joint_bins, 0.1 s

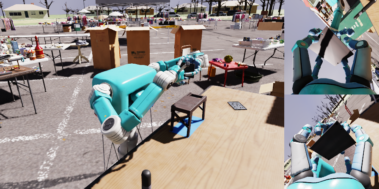R joints 71 48 -28 110 -59 40 -23, 420 -15 449, 0 100 0, -1 0 -100, 120, tips 0 -67 123, 67 0 123, 0 66 123, -67 0 123. L joints 97 66 -69 109 5 29 105, 420 12 448, -5 -100 -1, 0 1 -100, 81, tips 0 47 124, 50 0 123, 0 -47 123, -50 0 123. Torso joints 350. Base. Camera 825 -938 722, -55 75 -38, 81 58 -2

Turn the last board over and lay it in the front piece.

127 129 129 128 129 129 127 243 128 128 128 128 128 128 128 128 128 128 128 128 127 129 128 129 128 129 128 162 128 128 128 128 128 128 128 128 128 128 128 128 128 128 128 128
